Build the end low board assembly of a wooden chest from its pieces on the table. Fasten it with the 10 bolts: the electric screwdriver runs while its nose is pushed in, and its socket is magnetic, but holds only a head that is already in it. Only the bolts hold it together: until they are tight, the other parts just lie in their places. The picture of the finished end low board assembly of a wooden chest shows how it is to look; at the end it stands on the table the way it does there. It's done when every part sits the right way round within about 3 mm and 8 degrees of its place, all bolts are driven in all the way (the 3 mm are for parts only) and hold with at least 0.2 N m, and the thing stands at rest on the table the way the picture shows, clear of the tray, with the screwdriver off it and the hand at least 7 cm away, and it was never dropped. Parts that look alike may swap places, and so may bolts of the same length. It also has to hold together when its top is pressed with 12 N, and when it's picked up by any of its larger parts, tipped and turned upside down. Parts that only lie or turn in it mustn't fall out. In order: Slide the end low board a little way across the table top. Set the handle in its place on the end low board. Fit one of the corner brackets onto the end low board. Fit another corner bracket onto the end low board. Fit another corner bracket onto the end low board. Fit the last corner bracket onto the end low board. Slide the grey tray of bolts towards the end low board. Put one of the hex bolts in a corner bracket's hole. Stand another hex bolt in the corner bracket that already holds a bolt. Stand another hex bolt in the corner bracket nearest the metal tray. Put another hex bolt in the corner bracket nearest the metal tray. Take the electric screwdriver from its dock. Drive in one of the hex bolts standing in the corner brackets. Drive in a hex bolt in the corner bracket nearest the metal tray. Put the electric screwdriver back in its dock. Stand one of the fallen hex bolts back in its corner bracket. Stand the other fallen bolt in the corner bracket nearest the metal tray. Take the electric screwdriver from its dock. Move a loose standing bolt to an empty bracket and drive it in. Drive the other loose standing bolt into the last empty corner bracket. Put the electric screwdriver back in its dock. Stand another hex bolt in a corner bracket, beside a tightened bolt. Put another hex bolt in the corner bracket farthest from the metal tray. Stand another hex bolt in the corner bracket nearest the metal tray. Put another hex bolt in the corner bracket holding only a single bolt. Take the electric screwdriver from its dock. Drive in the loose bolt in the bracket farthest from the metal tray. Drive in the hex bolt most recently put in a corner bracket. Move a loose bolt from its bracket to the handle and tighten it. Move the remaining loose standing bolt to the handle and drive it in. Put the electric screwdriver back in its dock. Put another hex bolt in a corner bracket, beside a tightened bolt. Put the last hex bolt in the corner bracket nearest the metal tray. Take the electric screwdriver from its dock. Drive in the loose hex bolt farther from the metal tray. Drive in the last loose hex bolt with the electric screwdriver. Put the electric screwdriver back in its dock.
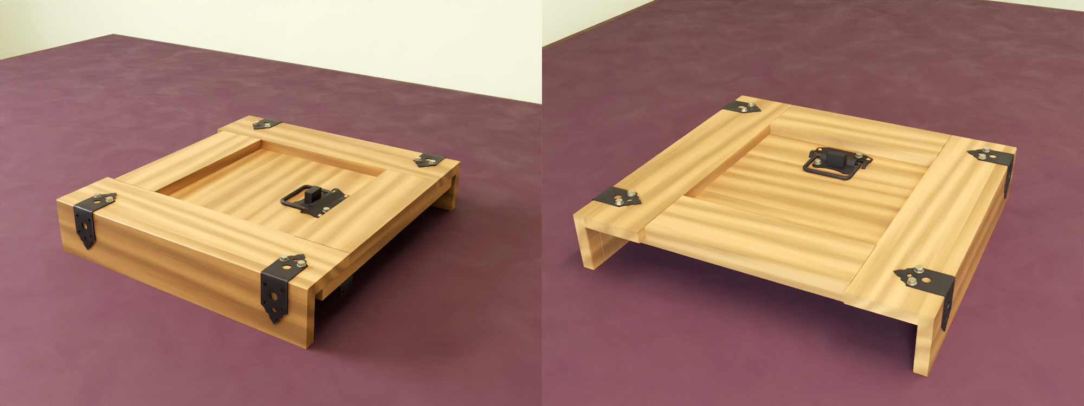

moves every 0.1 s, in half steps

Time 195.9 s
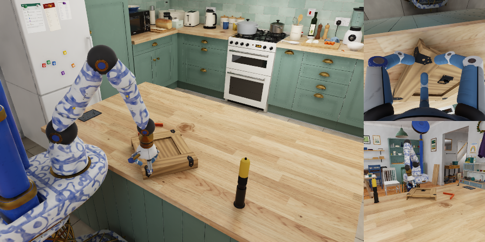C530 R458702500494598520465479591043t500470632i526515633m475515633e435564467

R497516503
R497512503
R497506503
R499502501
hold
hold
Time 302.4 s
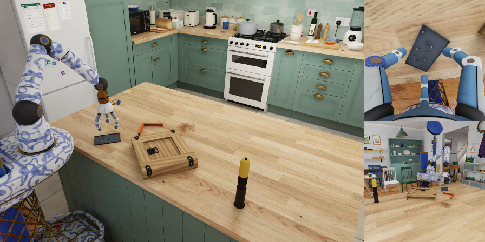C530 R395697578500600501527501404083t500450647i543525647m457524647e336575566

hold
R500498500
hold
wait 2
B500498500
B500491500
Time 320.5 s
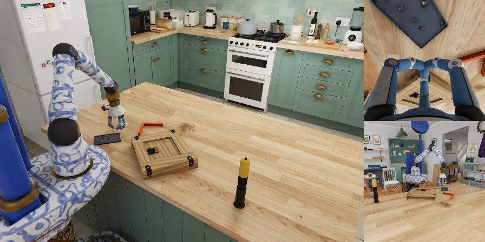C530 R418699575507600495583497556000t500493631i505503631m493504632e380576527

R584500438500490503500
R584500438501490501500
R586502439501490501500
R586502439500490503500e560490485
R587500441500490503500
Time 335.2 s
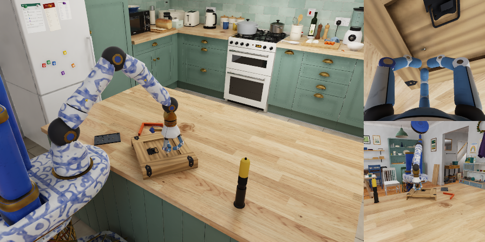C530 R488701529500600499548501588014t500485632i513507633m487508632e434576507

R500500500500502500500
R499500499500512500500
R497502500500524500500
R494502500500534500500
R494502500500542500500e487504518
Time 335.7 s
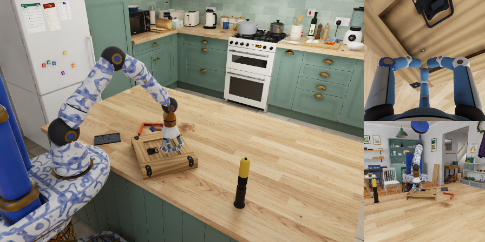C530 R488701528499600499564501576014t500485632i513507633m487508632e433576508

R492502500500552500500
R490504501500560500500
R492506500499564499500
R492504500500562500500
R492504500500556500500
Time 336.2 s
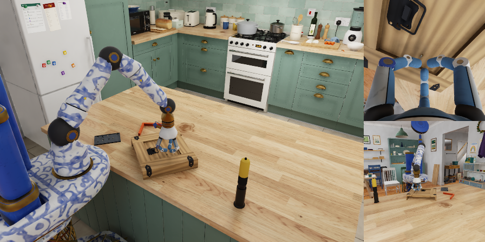C530 R487702527499600499593501536014t500485632i513507633m487508632e430577514

R494504500497550497500
R494506503490538493500
R493506504483526491500
R493508501476520486500
R494508503474516483500
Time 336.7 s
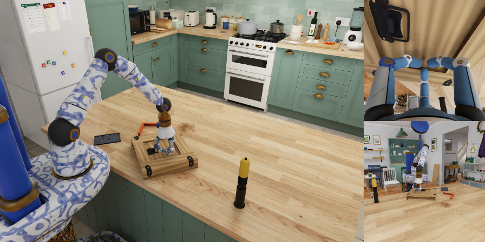C530 R486704525506599486600494502014t500485632i513507633m487508632e422581523

R494508503472514485500
R496508501476512486500
R496506501482510489500
R497506500488506492500
R497510500
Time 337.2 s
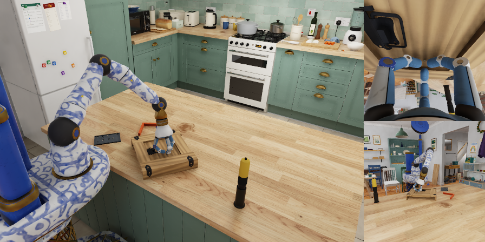C530 R485705524513594469599484495014t500485632i513507633m487508632e412590534

R500512500
hold
hold
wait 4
R500502500
hold
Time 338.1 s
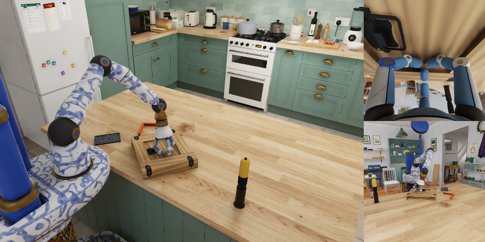C530 R486707524513594469599484495014t500485632i513507633m487508632e412592535

R500504500
hold
R499504499
R499504499
R499504499
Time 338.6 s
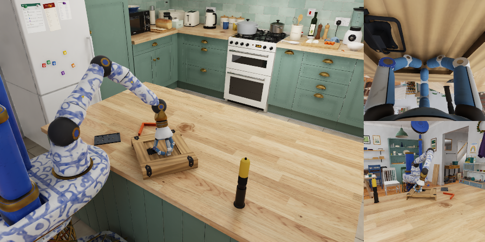C530 R485707524513594469599484495014t500485632i512507632m487508632e412592535

R500500500
Rt500499501i502501501
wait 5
Rt500505500i496498500m504498500
R499504499
Ri496497500m504497500
R501504499t500504500i496497500m504497500
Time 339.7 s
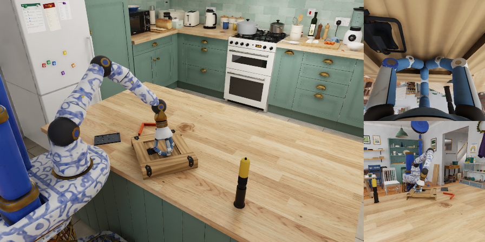C530 R485708524513594469599484495006t500490632i509506632m490506632e412592535

Rt500504500m504497500
Rt500504501i497498501m504498500
Rt500499500i500499500m501500499
Rt500501498i497498497m504498497
Rt500502497i496497496m504497496
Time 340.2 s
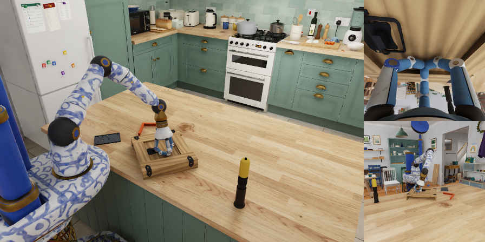C530 R485708524513594469599484495001t500492632i507504632m492505632e412592535

hold
hold
Rm503499499
hold
hold
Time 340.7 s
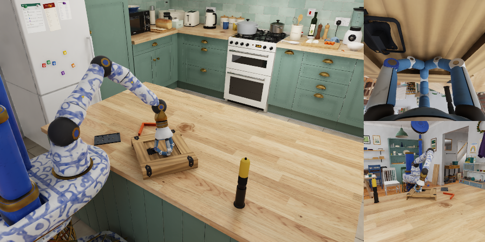C530 R485708524513594469599484495001t500492632i507504632m493504631e412592535

hold
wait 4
R499496499t500503498m502499500
R499490499i496497496
R501484499
R503480497501502501500m503498498
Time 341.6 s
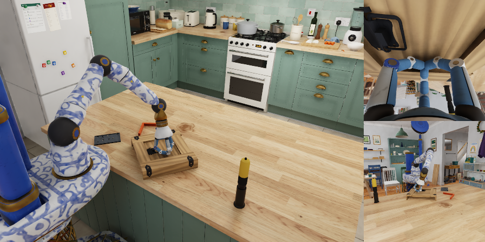C530 R485706524513594469599484495000t500492631i507504631m492504632e412591535

R503482494510504505500i496497497
R505490490521504508500
R505496487529506511500
R505498485532508514500
R505498485531508512500
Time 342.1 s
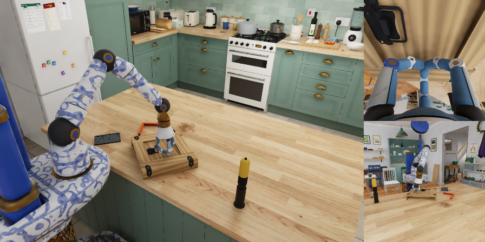C530 R486704522505599486599494488000t500492631i507504631m492504632e421582524

R508498488525506509500
R506500489517504506500t500503498
R503506489
R503506489503502503500
R503504489
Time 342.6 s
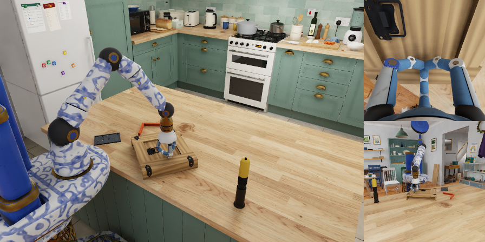C530 R487705520499600499599500484000t500492631i507504631m492504632e429579516

R503500492
R502500493
hold
hold
R500494503
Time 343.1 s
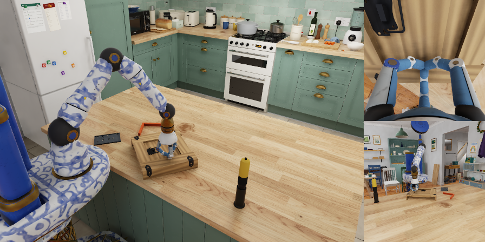C530 R487705518499600499599501484000t500492631i507504631m492504632e430579515

R500490506m503498498
R499484517
R502480531
R504482554503500500500
R507492578510500502500i497497498
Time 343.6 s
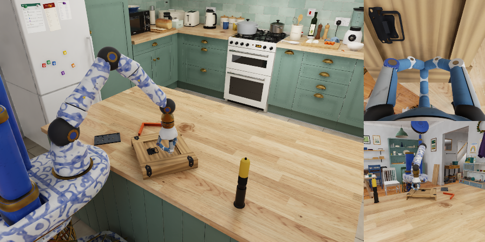C530 R488701525499600500599501484000t500492631i507504631m492504632e427578517

R508498594513500505500
R508500599513500505500
R506500601513500505500
R506498601514500503500
R509498598514500503500
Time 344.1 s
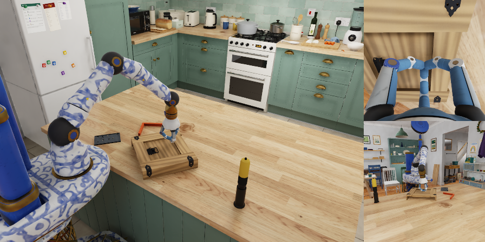C530 R489701552495599510599507484000t500492631i507504631m492504632e429585522

R509498592514502503500e508536523
R507498578511502503500
R505498561510500502500
R504498537
R502500514
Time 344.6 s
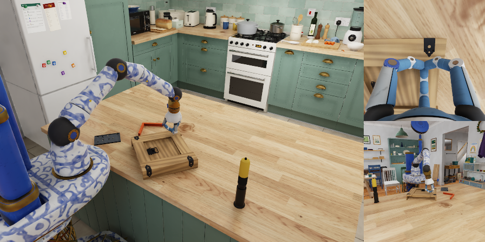C530 R491701571492598518598511484000t500492631i507504631m492504632e431593527

hold
Ri497498498
hold
R500498500
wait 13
R499500501
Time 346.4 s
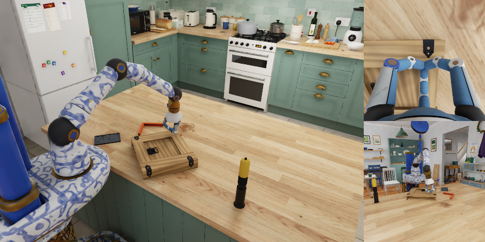C530 R491701571493598519598510484000t500492631i507504631m492504632e431593527

R497502508
R497504517
R496504520
R496504520
R497504517
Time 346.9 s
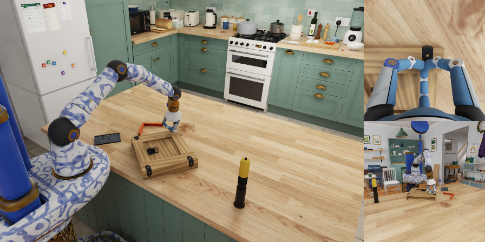C530 R490702576493598519598510484000t500492631i507504631m492504632e430595528

R495506513
R498508507
R500508503
hold
hold
hold
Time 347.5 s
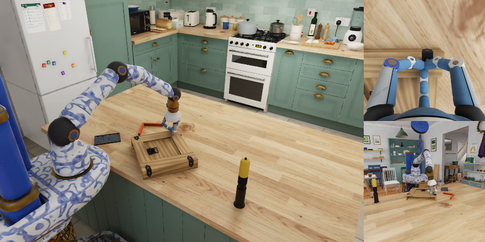C530 R490703577493598519598510484000t500492631i507504631m492504632e430597529

Rm503497498
hold
hold
R500500500m503498498
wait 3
R499500501
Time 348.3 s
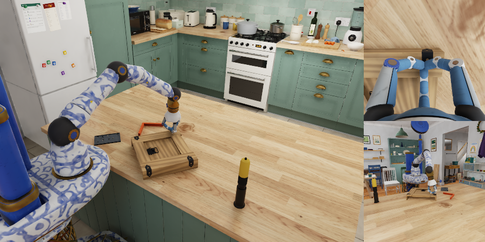C530 R490704577493598519598510484000t500492632i507504631m492503632e430597529

hold
R500500500
hold
R500502500
hold
R500502500
R499502499
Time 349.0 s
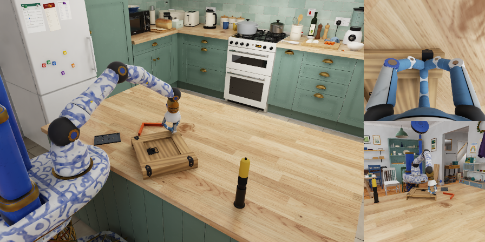C530 R489704578493598519598510484000t500492632i507504631m492503632e430597529

R499502499
R500500500
hold
hold
hold
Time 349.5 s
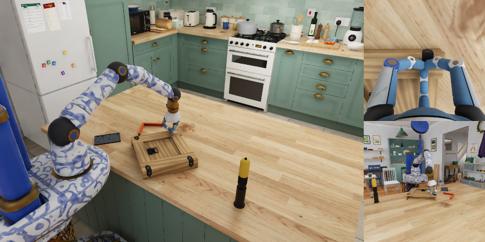C530 R489704577493598519598510484000t500492632i507504631m492503632e430597529

hold
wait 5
R501500499
hold
hold
hold
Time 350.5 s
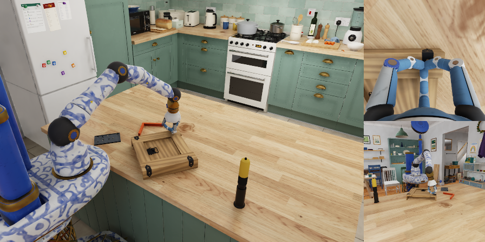C530 R490704577493598519598510484000t500492632i507504631m492503632e430597529

Rt500504497
R500502500
R499502501
R499500501
hold
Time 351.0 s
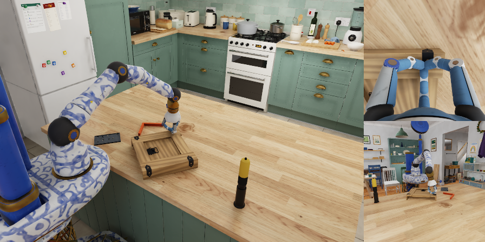C530 R489704577493598519598510484000t500492631i507504631m492503632e430597529

R499500499
hold
R500502500
hold
Ri497499498
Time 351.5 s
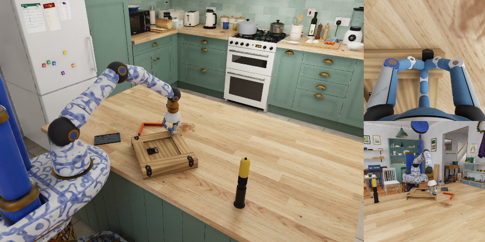C530 R489704577493598519598510484000t500492631i507504631m492503632e430597529

hold
hold
Re523488478
hold
Rt500503498
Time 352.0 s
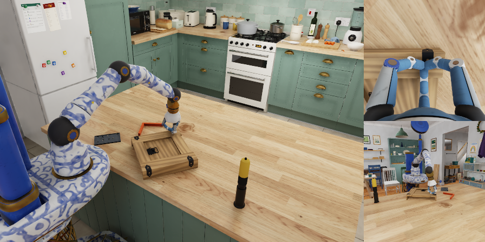C530 R490704577493598519598510484000t500492631i507504631m492504632e433596527

R499500501
R500500500
hold
hold
hold
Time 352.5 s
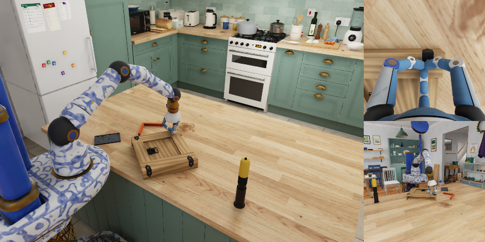C530 R489704577493598519598510484000t500492631i507504631m492504632e433596527

hold
hold
hold
R500498500i497498499
R500496500
hold
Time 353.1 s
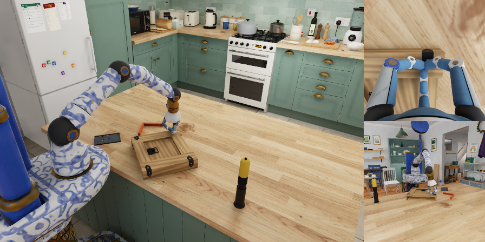C530 R489704577493598519598510484000t500492632i506504632m492503632e433595527

Rt500504497
R500498500m504499498
hold
Ri497498498
hold
hold
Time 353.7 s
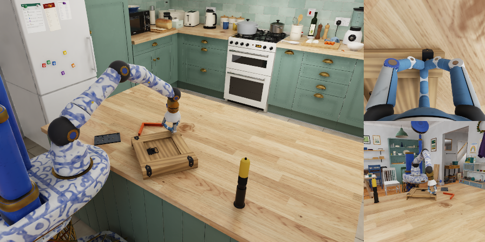C530 R489704577493598519598510484000t500492632i506504632m492504633e433595526

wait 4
R500502500
hold
hold
R500500500
R500502500
hold
R500500500
hold
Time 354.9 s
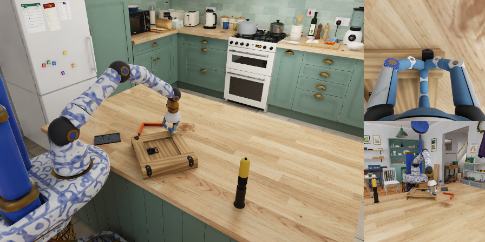C530 R489704577493598519598510484000t500492632i506504632m492504632e433596527

hold
hold
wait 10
R501502499
hold
R501500501
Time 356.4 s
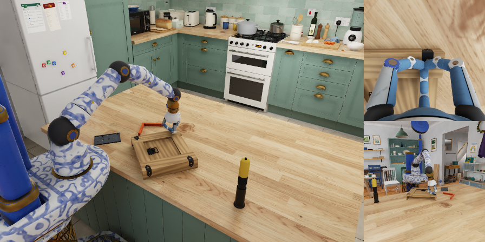C530 R490704577493598519598510484000t500492632i506504632m492504632e433596527

hold
hold
R497502500
Rm504497497
R500502497t500502500i496498498
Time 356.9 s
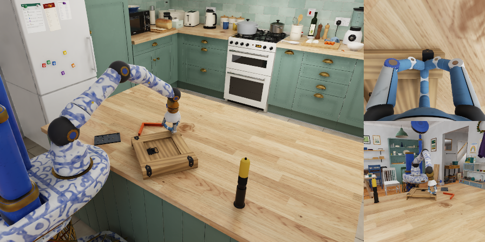C530 R489704578493598519598510484000t500493630i506503631m494504631e433596527

Rm503498498
Ri497498498
hold
Rt500502499m504498497
Re516494485
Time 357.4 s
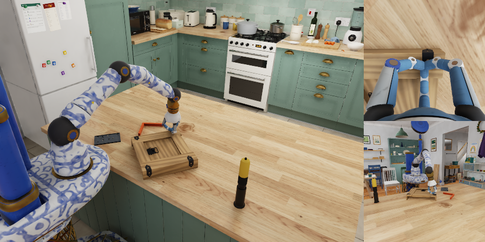C530 R490705577493598519598510484000t500494631i505503631m494503632e433596527

hold
Rt500501500m502499498
Rt500497501i502501500m498501500
Rt500493502i506503501m494503501
Rt500492502i507504501m493504501
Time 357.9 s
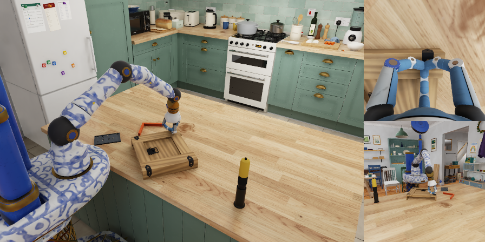C530 R490705577493598519598510484000t500492631i507504631m493504632e435595525

Rm493504501
R500500500i503502501m494504501
Rt500499500
Rm495503502
hold
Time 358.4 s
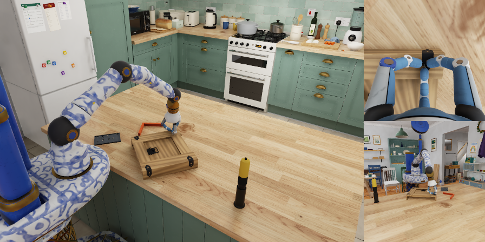C530 R490705577493598519598510484013t500486633i512507633m487508632e435595525

Rm499501501
R500496500m502499500
R500488500
R500484497499500499500
R502484496496500498500
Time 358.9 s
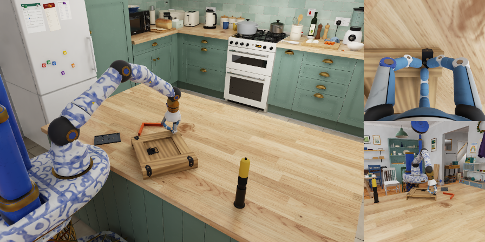C530 R490703577493598519598510484013t500486633i512507633m487508633e435594524

R505486490489500497500
R508488482480500494500
R506492478476500492500
R505494479479500492500
R502496485485500495500
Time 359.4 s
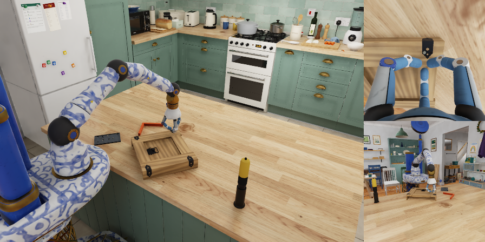C530 R491700572498600503599502483013t500486633i512507633m487508633e431595528

hold
hold
hold
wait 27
R494496500500498500500
R483486502500492500500
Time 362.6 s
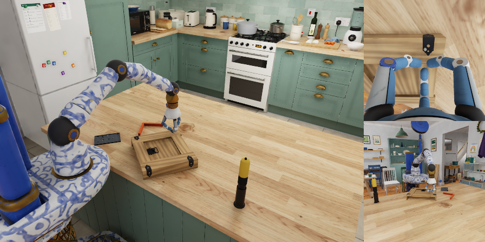C530 R491699571499600500599501484013t500486633i512507633m487508633e430595529

R460480504500484500500
R429488506499474499500
R405498509499464499500
R394502509500460500500
R394502509499460501500
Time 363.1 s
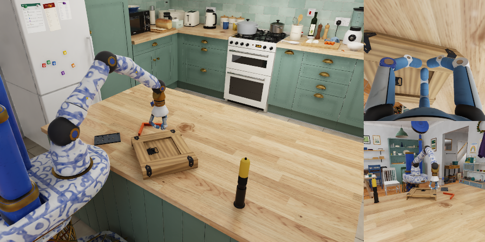C530 R475697573500600500600500506013t500486633i512507633m487508633e418584528

R395504510499462501500
R395504510499462501500
R394502509499460501500
R392500507499460501500t500499500
R395502508500460500500
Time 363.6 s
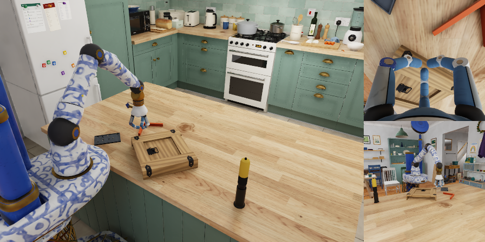C530 R443698577500600500589500545013t500486633i512507633m487508633e406577526

R394502509500460500500
R395502510499462501500
R398504510499462501500
R405508509499460501500
R422518507500466500500
